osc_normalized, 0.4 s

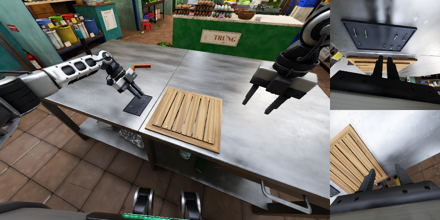R 391 -269 930, 0 0 -100, -57 -82 0, 54. L 539 163 818, -9 -62 -78, 93 -33 16, 12. Base. Head 4 48. Camera 118 6 1189, 66 5 -75, 8 -100 0

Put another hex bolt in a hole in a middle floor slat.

[0.000, 0.000, 0.000, 0.000, 0.000, 0.000, 0.01, 0.146, 0.123, -0.095, -0.155, 0.263, 0.107, 0.78, 0.000, 0.000, 0.000, 0.000, 0.000]
